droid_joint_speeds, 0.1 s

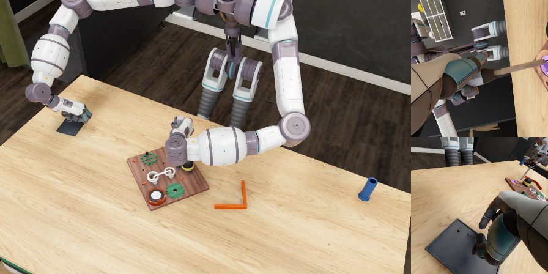R joints 88 67 -100 77 -54 80 68, 530 -505 787, -16 -1 -99, -38 92 5, 3, tips 24 41 133, 27 75 135, 9 54 93. L joints 75 31 -75 92 -42 95 13, 471 -56 938, -41 -84 -34, 91 -40 -12, 0, tips 84 -118 98, 31 -42 82, 7 -44 71. Torso joints 501. Base. Camera 1550 543 2149, -64 -26 -72, -43 90 5

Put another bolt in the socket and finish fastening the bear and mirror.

[-0.04, 0.01, 0.00, -0.01, 0.00, -0.02, -0.04, 0.97, 0.000, 0.000, 0.000, 0.000, 0.000, 0.000, 0.000, 0.000, 0.000, -0.02, 0.01, -0.01, 0.01, -0.04, -0.01, -0.03, 1.00, 0.000, 0.000, 0.000, 0.000, 0.000, 0.000, 0.000, 0.000, 0.000, 0.000, 0.000, 0.000, 0.00]
